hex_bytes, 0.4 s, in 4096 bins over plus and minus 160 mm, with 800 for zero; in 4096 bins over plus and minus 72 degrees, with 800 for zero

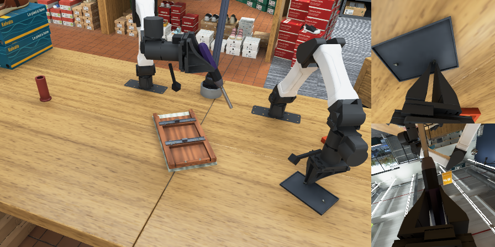R 90 408 849, 98 -5 -19, 19 -1 98, 27. L 408 708 686, -1 100 -1, -15 1 99, 10. Camera 725, 2 59 81, 100 -3 0

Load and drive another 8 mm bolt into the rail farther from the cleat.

800800800800800800C69800808819800800800DC8
